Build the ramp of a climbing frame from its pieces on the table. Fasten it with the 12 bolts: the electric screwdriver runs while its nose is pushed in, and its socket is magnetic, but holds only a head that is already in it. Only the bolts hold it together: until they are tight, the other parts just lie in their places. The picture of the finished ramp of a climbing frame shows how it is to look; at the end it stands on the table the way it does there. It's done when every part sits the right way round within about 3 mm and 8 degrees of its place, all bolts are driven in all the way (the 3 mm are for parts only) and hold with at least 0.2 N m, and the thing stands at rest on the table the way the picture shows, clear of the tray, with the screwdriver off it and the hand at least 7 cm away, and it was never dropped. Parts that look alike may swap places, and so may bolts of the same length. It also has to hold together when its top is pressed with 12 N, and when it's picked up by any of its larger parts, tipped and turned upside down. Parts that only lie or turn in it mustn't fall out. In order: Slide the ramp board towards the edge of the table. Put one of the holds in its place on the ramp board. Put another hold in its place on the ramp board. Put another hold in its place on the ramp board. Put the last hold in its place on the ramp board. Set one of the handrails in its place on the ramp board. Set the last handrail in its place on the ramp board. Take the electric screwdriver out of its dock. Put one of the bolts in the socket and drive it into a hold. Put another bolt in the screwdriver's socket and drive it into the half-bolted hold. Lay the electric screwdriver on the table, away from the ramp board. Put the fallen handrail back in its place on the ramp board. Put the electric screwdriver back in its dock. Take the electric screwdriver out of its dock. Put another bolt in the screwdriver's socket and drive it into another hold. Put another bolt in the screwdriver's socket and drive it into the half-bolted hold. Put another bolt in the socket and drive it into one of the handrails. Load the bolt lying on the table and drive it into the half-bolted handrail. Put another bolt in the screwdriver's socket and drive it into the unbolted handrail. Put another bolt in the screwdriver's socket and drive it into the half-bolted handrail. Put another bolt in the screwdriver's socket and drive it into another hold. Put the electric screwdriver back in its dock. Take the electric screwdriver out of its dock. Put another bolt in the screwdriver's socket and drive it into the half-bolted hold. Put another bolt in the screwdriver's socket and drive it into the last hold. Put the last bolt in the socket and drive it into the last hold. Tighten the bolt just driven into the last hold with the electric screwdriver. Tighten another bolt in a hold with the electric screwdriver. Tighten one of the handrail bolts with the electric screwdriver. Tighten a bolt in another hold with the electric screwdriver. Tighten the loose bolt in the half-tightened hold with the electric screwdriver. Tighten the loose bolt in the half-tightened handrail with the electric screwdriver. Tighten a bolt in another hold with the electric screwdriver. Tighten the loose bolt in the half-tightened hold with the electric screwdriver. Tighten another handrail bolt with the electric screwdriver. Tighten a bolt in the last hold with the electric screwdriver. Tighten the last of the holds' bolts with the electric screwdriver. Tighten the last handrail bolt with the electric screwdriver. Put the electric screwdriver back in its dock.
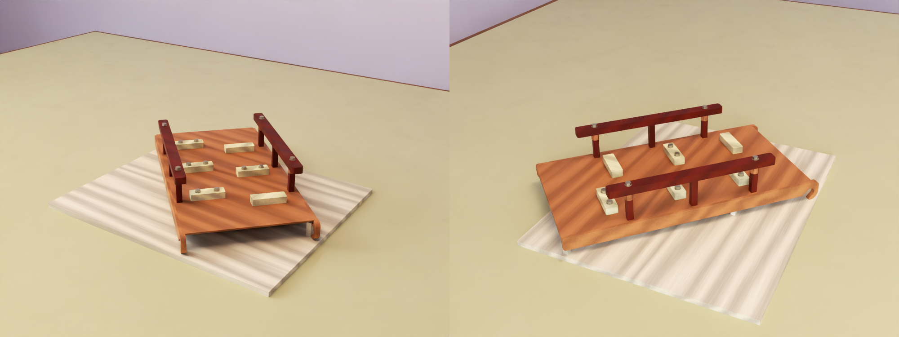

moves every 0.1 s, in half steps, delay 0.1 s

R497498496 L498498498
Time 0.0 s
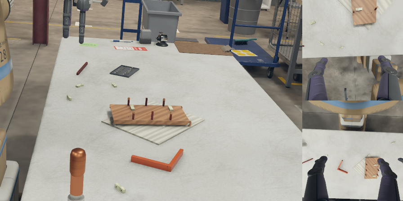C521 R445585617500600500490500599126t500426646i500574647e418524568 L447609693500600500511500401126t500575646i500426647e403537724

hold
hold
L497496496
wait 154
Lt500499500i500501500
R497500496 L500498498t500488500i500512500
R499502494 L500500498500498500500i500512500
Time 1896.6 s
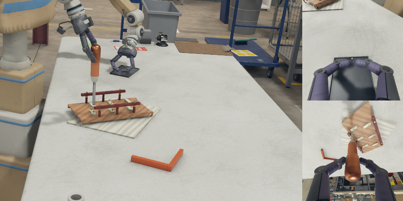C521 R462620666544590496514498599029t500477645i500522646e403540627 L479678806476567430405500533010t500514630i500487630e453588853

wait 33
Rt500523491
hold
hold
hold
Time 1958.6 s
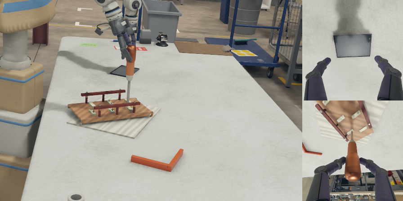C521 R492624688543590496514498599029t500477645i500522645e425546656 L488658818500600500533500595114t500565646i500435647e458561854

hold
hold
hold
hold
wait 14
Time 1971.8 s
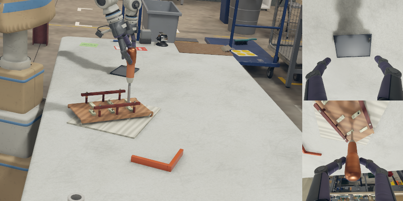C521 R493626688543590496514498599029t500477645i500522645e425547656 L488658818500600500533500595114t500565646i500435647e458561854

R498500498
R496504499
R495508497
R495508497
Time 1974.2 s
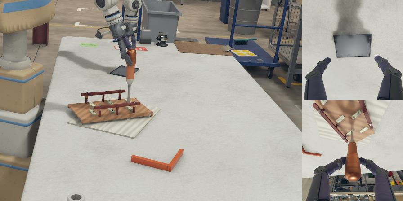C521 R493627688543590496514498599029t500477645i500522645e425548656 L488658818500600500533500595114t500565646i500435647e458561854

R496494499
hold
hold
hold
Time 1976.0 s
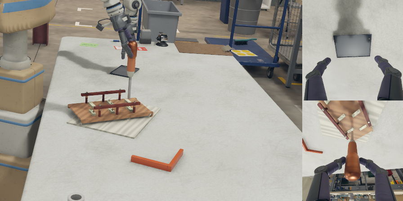C521 R493620688543590496514498599029t500477645i500522645e425544656 L488658818500600500533500595114t500565646i500435647e458561854

hold
hold
hold
hold
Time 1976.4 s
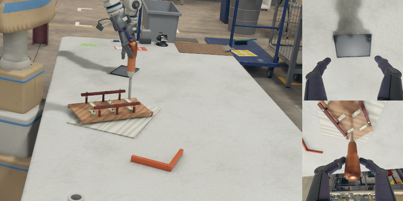C521 R493620688543590496514498599029t500477645i500522645e425544656 L488658818500600500533500595114t500565646i500435647e458561854

hold
hold
hold
hold
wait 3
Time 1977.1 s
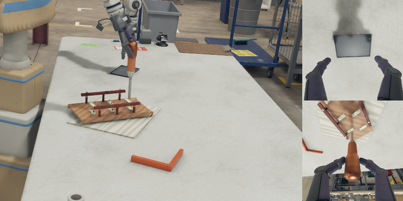C521 R493620688543590496514498599029t500477645i500522645e425544656 L488658818500600500533500595114t500565646i500435647e458561854

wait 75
Ri500468485
hold
hold
Lt500493500i500507500
L496496501500496500500t500488500i500512500
L496498503500492500500t500489500i500512500
L497500507500478498500t500493500i500512500
L500504512499464496500t500496500i500505500
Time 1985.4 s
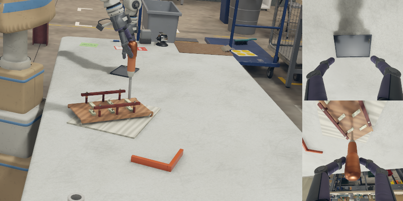C521 R493620688543590496514498599029t500477645i500522645e425544656 L488658818500600500529500596091t500554646i500446647e458562854

L499508518497450496500t500496500i500505500
L502512520497440496500t500494500i500504500
L502512520497436496500t500501500i500508500
L502510522497434494500t500495500i500517499
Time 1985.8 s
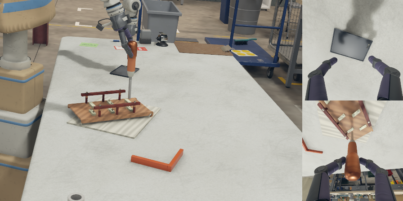C521 R493620688543590496514498599029t500477645i500522645e425544656 L489661822503600499492501600079t500548646i500453646e456564857

L502510522495434495500t500487499i500524497
L502512522495434495500t500486499
L502512520495434497500t500503500i500487501
L502512520493434497500
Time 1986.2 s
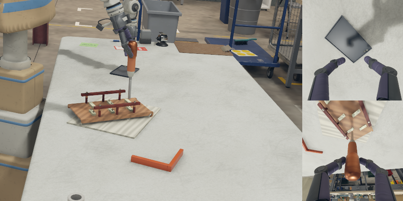C521 R493620688543590496514498599029t500477645i500522645e425544656 L490664827507600498448505585046t500537646i500475644e453567861

L502512520493434495500
L500514520493436495500
L499514518493442497500
L501516518493450497500
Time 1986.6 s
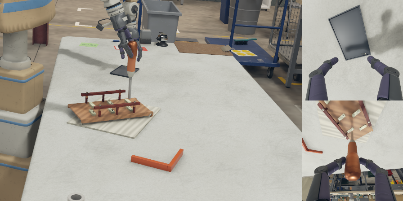C521 R493620688543590496514498599029t500477645i500522645e425544656 L490667830510599497418510557075t500546646i500455647e450570864

L500518512495466497500
L497522507498482498500e503508495
L496522501
L498518498500498500500
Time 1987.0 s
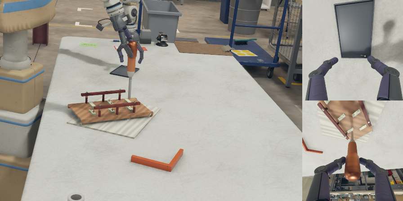C521 R493620688543590496514498599029t500477645i500522645e425544656 L491672833512599497406512533076t500547646i500454647e448572866

L498510498
L498504498
L496502499
L496504499
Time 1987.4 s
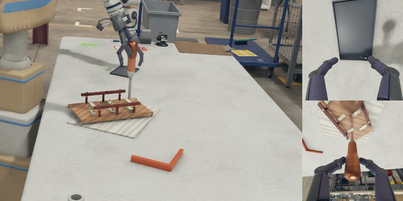C521 R493620688543590496514498599029t500477645i500522645e424544656 L491674833512599497406512532076t500547646i500454647e449573864

L500504498
L502504498
L504504497
L506506497
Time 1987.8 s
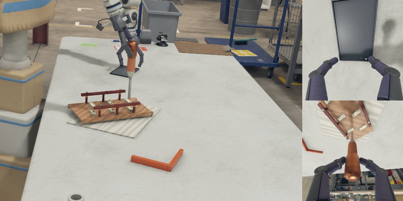C521 R493620688543590496514498599029t500477645i500522645e424544656 L491675833511599497406511532077t500548646i500454647e449574864

L507504495t500498500
L509504494t500496500
R498496498 L513502493t500494501
L515502493t500492501
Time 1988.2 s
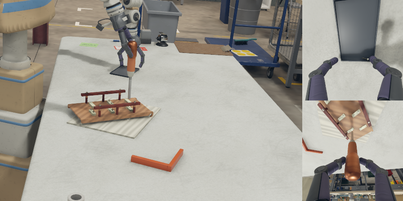C521 R493620688543590496514498599029t500477645i500522645e425544656 L493676833510599497406510532079t500550645i500454647e451574862

L511498494t500498500
L511496494
L511496494t500501500
L511498494
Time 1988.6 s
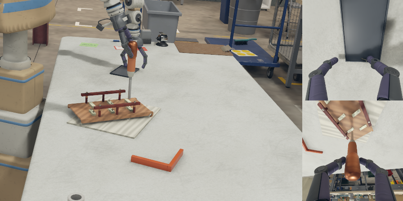C521 R493620688543590496514498599029t500477645i500522645e425544656 L496676831511599497406512532075t500546646i500454647e452575860

L509498496
L507496495
hold
L500496498
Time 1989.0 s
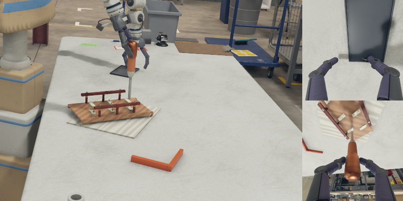C521 R493620688543590496514498599029t500477645i500522645e425544656 L498676831511599497406512532076t500547646i500454647e453575858

hold
L496492501
L494488501
L496484499
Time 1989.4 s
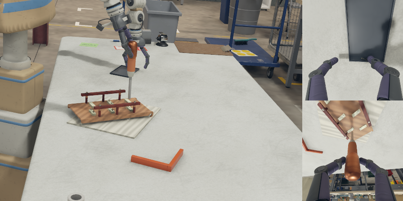C521 R493620688543590496514498599029t500477645i500522645e425544656 L498676831511599497406512532076t500546646i500454647e453575859

L498478498
L500470498
L498468498
L498470498
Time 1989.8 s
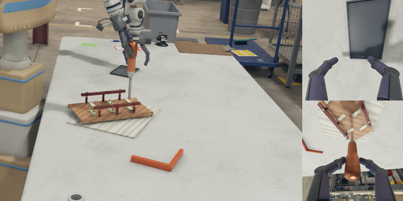C521 R493620688543590496514498599029t500477645i500522645e424544656 L498671831512599497406512532076t500546646i500454647e453573860

L498476498
L498484498
hold
L496494501
